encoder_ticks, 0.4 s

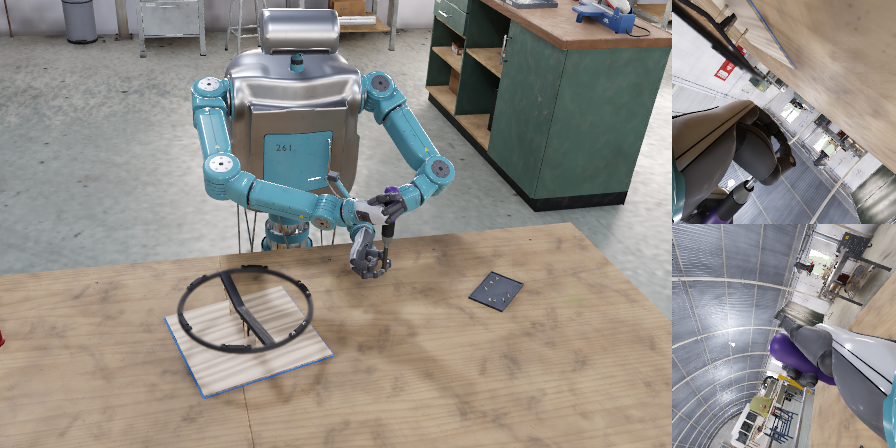R joints 83 5 -87 67 97 26 80, 634 166 338, -1 92 40, 100 2 -2, 0, tips 65 96 78, 21 30 78, 5 27 64. L joints 62 29 -83 99 -36 -64 0, 640 119 133, 87 50 3, -50 86 11, 0, tips 18 -41 106, 19 -53 107, 7 -45 62. Torso joints 237. Base. Camera 1921 -369 1093, -82 23 -52, 24 97 5
2992,2106,1062,2807,3155,2342,2962,0,65,96,78,21,30,78,5,27,64,2754,2376,1104,3179,1641,1324,2045,0,18,-41,106,19,-53,107,7,-45,62,237,0,0,2048

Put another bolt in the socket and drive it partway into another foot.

2980,2095,1053,2785,3126,2353,2985,0,64,95,80,22,31,66,6,33,57,2753,2376,1104,3180,1640,1324,2046,0,17,-43,106,20,-49,104,7,-45,62,237,0,0,2048
